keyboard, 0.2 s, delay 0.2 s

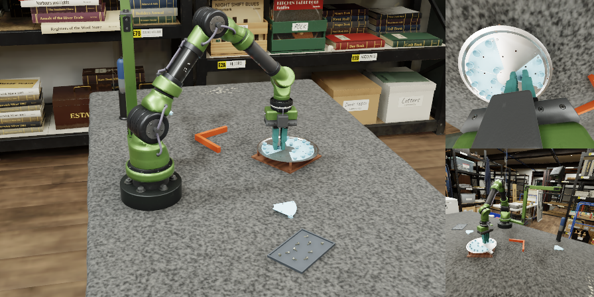R 183 723 1556, 0 100 -1, -100 0 -7, 13. Camera 1534, 0 43 90, 100 -1 0

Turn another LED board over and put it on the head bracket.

> z15
